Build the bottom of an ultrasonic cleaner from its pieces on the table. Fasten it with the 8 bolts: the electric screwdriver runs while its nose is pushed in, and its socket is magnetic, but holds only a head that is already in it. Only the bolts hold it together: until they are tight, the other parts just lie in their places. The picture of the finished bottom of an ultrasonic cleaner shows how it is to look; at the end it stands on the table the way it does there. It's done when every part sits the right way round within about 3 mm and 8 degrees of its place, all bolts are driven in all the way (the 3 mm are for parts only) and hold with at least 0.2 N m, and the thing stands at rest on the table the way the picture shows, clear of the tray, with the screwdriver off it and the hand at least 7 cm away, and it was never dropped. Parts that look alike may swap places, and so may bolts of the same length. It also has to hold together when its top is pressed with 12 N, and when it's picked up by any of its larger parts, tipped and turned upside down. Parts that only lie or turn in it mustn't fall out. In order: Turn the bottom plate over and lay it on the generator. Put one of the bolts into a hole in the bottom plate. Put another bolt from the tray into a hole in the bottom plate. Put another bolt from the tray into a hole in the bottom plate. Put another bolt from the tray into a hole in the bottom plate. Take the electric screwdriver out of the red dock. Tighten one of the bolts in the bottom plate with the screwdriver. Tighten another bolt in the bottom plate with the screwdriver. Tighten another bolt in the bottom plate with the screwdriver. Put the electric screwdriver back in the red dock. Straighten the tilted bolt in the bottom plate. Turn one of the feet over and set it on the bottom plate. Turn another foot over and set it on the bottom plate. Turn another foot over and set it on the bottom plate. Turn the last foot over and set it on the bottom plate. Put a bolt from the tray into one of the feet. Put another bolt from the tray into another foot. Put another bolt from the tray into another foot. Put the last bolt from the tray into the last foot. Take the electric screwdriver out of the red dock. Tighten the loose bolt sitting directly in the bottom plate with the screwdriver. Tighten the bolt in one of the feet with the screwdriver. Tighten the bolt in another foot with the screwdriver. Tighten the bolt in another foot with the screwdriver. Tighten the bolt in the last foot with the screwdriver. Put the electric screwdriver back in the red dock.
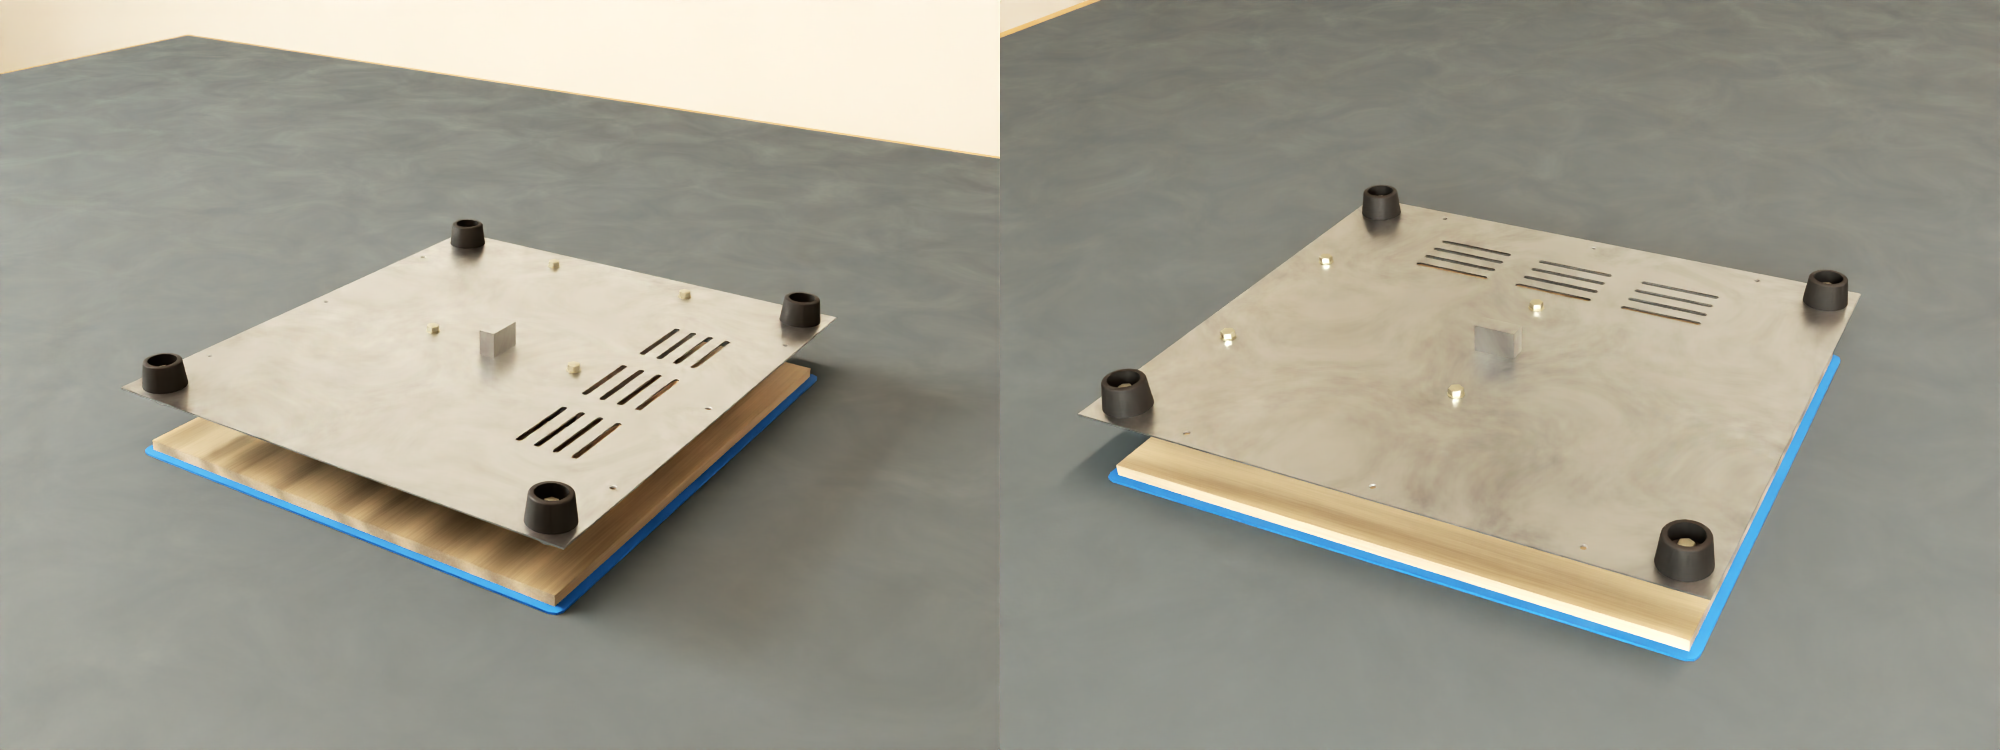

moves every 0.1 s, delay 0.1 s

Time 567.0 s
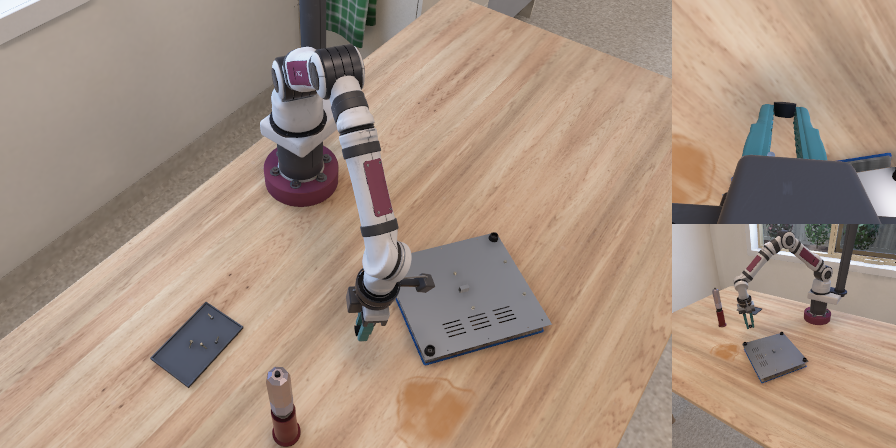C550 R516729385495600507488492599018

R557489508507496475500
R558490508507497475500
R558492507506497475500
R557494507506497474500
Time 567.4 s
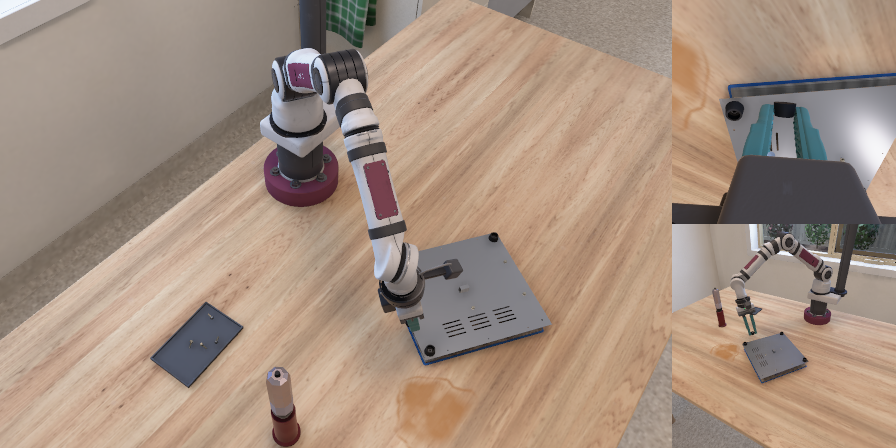C550 R538724387526595517480489597018

R556496507506497474500
R556498506505497474500
R556500505505498475500
R557500504505498475500
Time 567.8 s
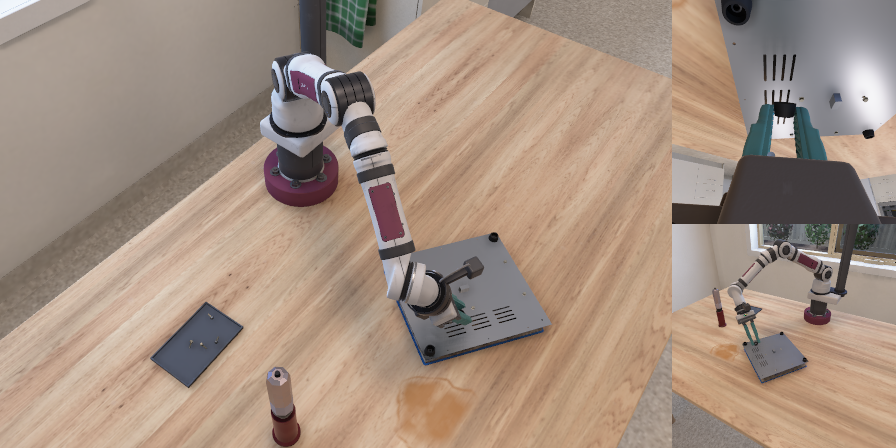C550 R560723390555579525471490595018

R558500504504498474500
R557502504503499473500
R555505504503500473500
R548507505503501475500
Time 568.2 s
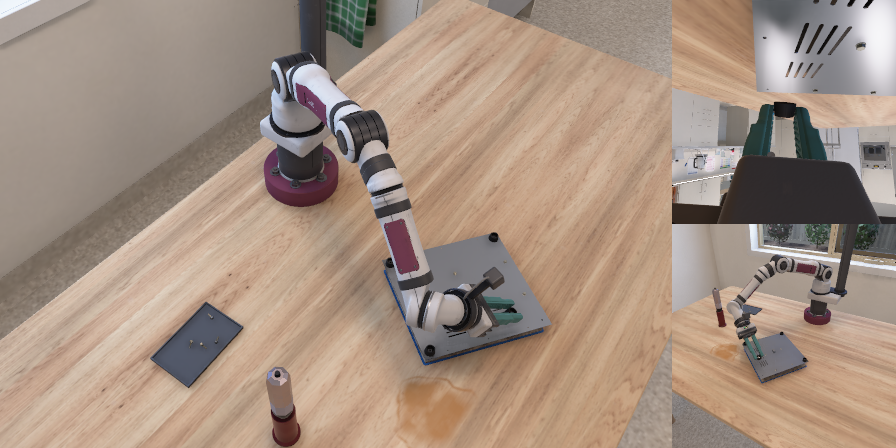C550 R582724391578554532465495594018

R542509506503501478500
R527513504502501485500
R512515502501501492500
R503511500
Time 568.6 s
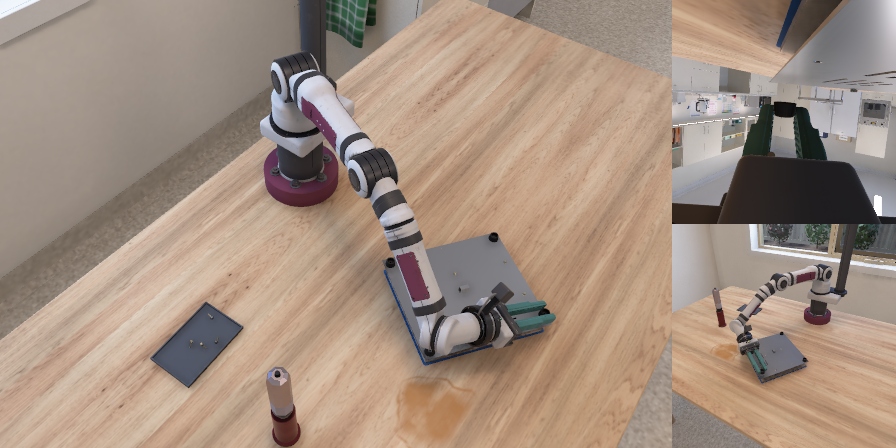C550 R596729393589532533465501593018

R501505500500501499500
hold
hold
hold
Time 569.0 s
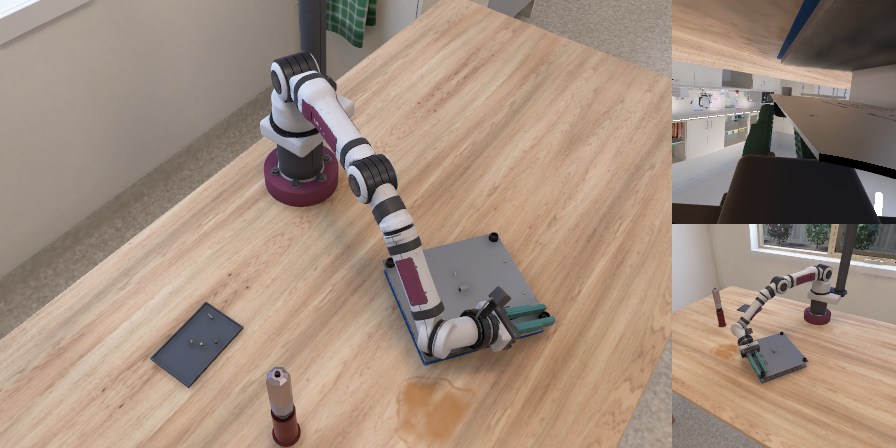C550 R596731393590530532466502594018

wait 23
R499502500
R499504499
R499505499
R500504500
R500503500
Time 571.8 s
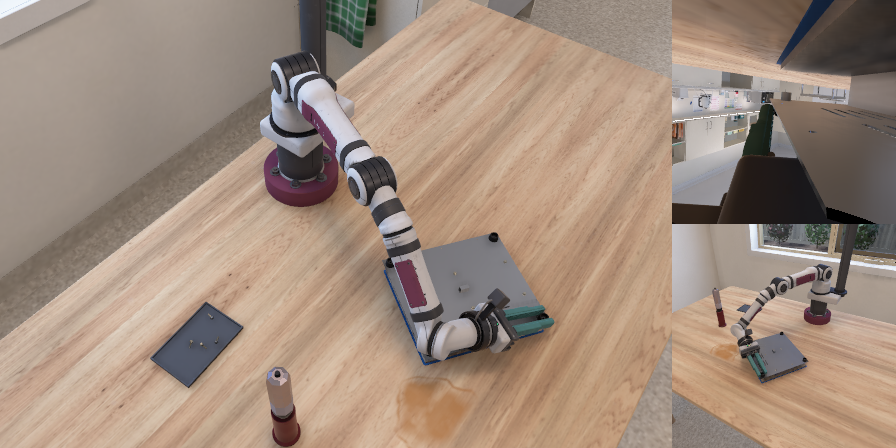C550 R596733393590530533465502594018

R500503500
hold
hold
R500502500
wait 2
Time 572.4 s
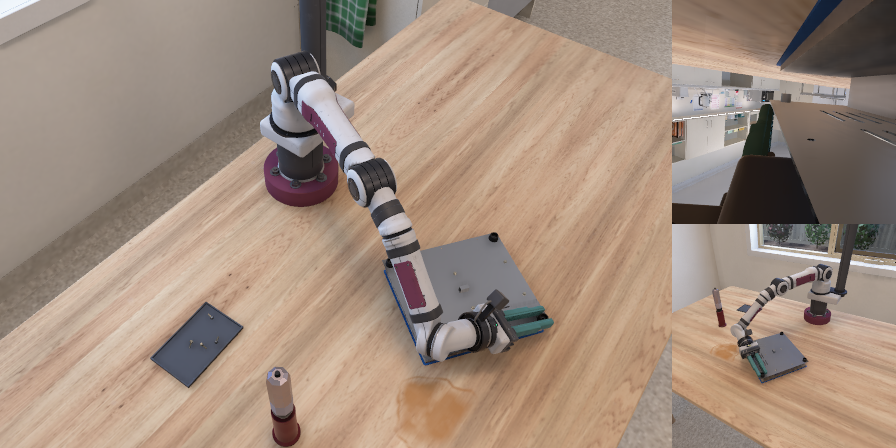C550 R596733393590530533465502594018

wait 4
R500502500499500500515
R500502500499500500511
R500502500500500501500
hold
hold
hold
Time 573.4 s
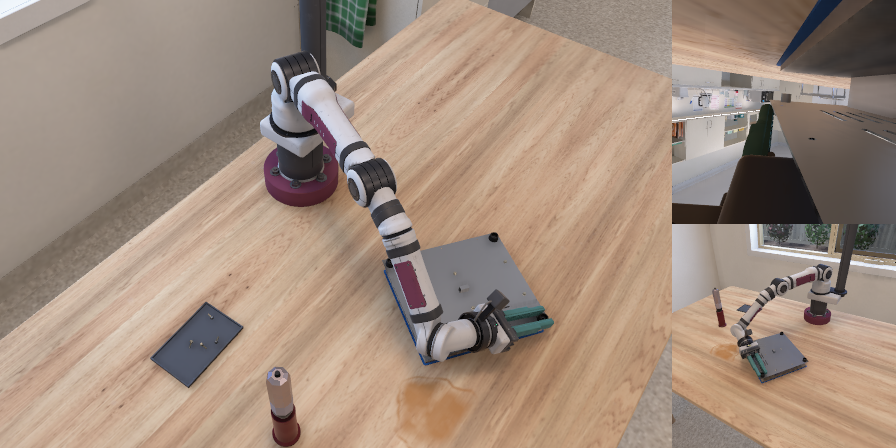C550 R596733393590530533465501594018

hold
hold
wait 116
R498496499
R494490498500501502500
